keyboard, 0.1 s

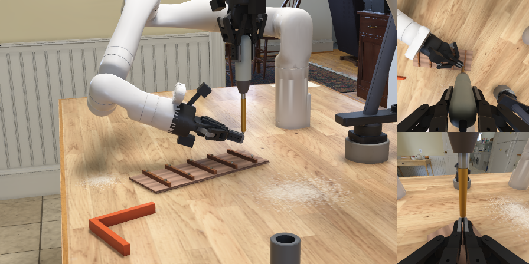R 69 381 1329, 94 35 5, 5 0 -100, 2. L 95 185 1330, 0 100 0, 75 0 66, 36. Camera 450, -1 27 96, 100 3 0

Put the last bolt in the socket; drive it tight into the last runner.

R> x1 L> d1 e4 x10
